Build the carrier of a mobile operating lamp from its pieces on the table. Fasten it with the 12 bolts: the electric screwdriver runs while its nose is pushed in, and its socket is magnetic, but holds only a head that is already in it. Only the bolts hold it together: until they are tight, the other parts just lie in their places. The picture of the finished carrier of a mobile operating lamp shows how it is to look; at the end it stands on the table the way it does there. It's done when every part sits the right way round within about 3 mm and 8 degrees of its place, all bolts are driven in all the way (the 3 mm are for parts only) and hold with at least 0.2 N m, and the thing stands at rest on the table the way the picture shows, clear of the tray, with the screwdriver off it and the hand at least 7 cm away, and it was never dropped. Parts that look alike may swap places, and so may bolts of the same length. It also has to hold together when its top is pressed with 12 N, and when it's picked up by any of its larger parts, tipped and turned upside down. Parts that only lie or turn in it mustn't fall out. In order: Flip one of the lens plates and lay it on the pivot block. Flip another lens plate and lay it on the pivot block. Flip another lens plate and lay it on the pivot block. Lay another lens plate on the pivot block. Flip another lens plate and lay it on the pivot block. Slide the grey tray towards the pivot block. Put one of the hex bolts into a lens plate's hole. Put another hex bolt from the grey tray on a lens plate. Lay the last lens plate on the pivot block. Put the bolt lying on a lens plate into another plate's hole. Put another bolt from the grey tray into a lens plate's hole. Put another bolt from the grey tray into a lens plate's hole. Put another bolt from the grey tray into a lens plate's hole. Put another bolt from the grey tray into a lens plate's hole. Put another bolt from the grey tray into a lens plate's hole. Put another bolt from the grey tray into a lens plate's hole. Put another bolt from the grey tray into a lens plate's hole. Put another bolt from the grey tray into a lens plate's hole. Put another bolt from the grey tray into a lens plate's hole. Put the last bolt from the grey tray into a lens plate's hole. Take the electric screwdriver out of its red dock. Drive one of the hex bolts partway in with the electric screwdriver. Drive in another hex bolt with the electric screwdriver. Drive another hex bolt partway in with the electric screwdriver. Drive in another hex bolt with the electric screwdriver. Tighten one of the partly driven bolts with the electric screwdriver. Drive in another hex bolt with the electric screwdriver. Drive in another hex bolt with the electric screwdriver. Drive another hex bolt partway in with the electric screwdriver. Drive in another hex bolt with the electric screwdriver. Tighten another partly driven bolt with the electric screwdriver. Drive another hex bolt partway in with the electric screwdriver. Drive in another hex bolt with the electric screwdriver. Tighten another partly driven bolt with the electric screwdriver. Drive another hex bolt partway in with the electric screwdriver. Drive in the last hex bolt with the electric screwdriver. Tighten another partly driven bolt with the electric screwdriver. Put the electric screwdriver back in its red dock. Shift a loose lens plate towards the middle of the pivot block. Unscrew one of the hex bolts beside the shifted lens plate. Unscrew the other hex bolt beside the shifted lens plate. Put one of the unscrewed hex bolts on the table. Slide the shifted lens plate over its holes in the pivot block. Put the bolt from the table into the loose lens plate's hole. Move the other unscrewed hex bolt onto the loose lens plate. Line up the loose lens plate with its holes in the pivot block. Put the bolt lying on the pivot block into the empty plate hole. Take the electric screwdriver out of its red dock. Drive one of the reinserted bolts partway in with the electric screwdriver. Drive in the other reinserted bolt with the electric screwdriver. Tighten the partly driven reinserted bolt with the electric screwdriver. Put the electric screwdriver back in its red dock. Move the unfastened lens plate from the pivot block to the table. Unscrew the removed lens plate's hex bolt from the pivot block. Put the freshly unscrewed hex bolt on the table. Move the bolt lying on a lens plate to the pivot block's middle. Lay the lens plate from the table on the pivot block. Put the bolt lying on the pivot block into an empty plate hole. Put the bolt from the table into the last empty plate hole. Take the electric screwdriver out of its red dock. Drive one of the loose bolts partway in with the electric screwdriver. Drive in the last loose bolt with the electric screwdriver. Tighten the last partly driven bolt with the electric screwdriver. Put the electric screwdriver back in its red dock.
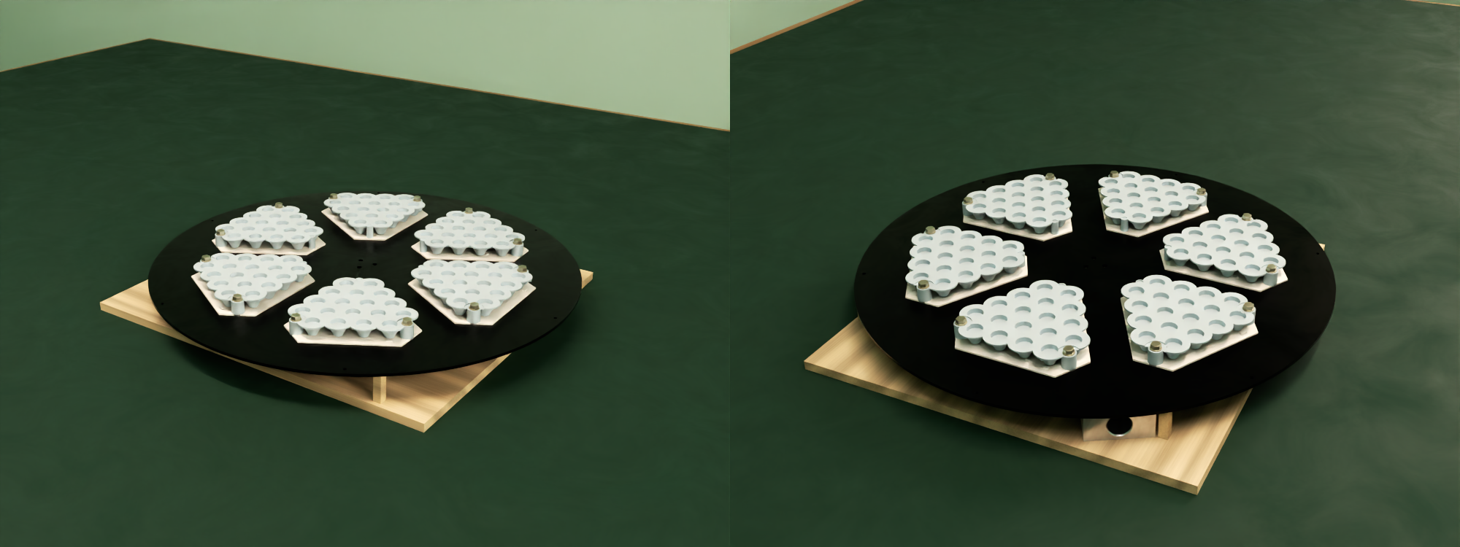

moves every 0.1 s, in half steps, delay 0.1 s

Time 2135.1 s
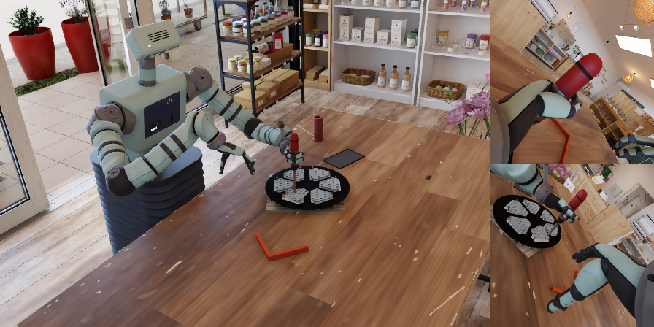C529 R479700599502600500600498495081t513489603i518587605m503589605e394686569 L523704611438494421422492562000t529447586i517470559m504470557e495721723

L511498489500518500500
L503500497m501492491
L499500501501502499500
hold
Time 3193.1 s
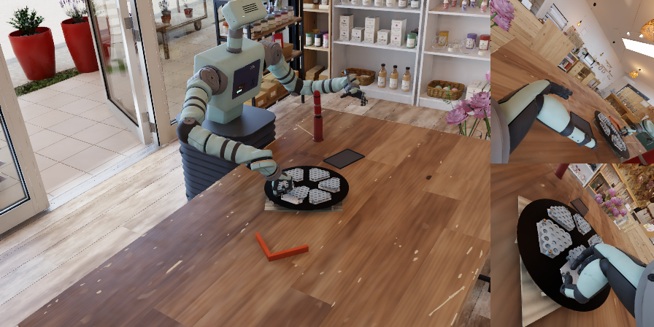C529 R516744627499600500584502555006t515526591i515553592m505537562e438685647 L607717768439503421421490561081t513510603i518412605m504410606e551729853

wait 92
Ri500499500
R499496501500514500500
R497496503499530501500
R497496503499550501500
R499496501500568500500
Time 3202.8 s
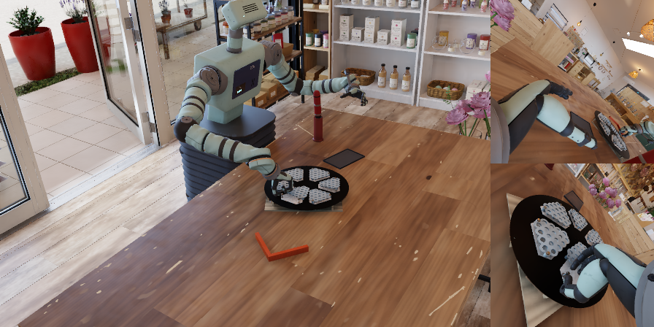C529 R516744628497600499594503534006t515526591i515552592m505537562e434682647 L607717768439503421421490561081t513510603i518412605m504410606e551729853

R499496501500574500500
R496498501500576500500
R496498501499576499500
R497496503499576499500
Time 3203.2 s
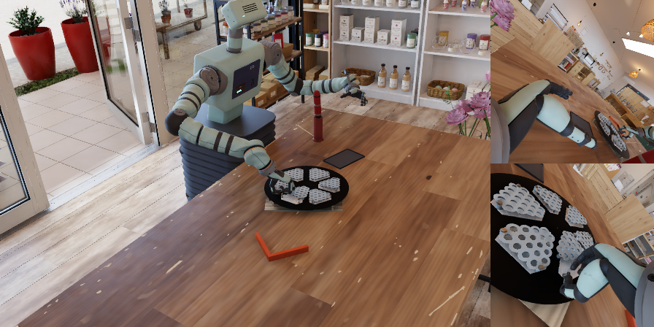C529 R516744628497600501597503477006t515526591i515552592m505537562e429675648 L607717768439503421421490561081t513510603i518412605m504410606e552729853

R497496503500576500500
R497496503500578500500
R499498501499578499500
R497498500499578499500
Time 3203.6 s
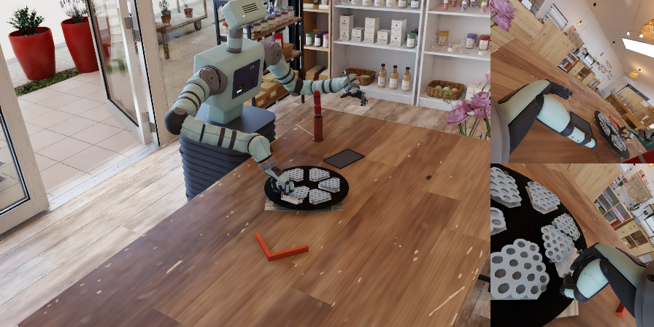C529 R517744629499600503568503427006t515526591i515552592m505537562e430677647 L607717768439503421421490561081t513510603i518412605m504410606e552729853

R497496500499578501500
R499496501499576501500e548520495
R497498503499564501500
R496498501499548501500
